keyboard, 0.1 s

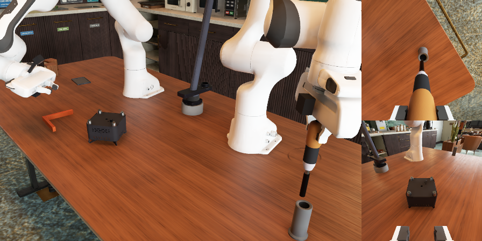R -480 420 1148, 93 34 -16, -17 0 -99, 30. L 298 319 623, -5 100 0, 9 0 -100, 34. Camera 1368, 1 43 90, 100 -1 0

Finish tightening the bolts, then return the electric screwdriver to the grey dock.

L> f21 s1 x6
